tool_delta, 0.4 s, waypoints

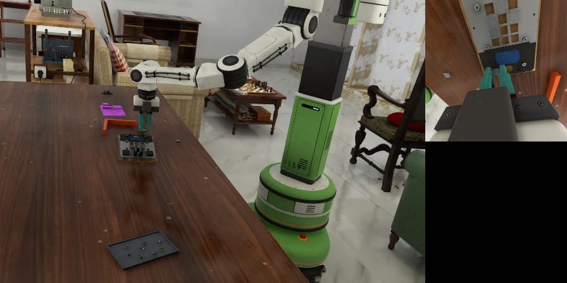R -192 569 1531, 0 100 0, -98 0 -20, 16. Base. Camera 629, 5 36 93, 99 -13 0

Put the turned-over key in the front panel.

R558541507500500501484 B500500500
